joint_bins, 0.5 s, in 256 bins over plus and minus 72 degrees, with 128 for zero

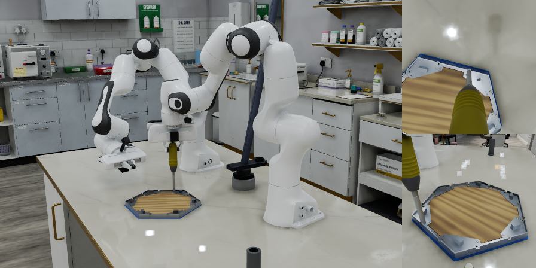R joints -61 40 53 143 47 55 28, 429 -213 105, -20 94 -26, 98 21 0, 2. L joints -15 10 76 138 -13 39 -34, 296 -75 196, -1 -3 -100, -97 26 0, 34. Camera 1062 1658 707, -45 -86 -23, -89 46 -2

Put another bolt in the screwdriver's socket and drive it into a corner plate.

128 128 128 128 128 128 128 0 128 128 128 128 128 128 128 86
